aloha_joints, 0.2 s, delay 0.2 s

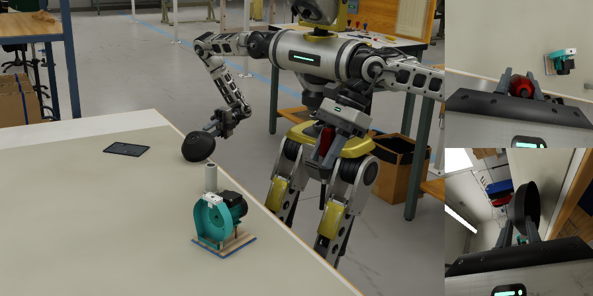R joints 6 85 -113 112 -99 -95 61, 165 -380 83, 98 13 -15, -15 -3 -99, 27. L joints 86 78 -71 112 86 -77 19, 468 348 304, 46 -12 -88, -26 -97 -1, 30. Torso joints 419. Base. Camera 1278 920 724, -62 -68 -38, -74 67 1
[1.506, 1.370, -1.240, 1.947, 1.496, -1.351, 0.325, 0.27, 0.096, 1.480, -1.978, 1.947, -1.725, -1.666, 1.065, 0.24, 0.419, 0.000, 0.000, 0.000]

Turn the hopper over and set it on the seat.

[1.507, 1.371, -1.239, 1.949, 1.497, -1.352, 0.325, 0.00, 0.125, 1.508, -1.941, 1.979, -1.766, -1.691, 1.065, 0.19, 0.420, 0.000, 0.000, 0.000]
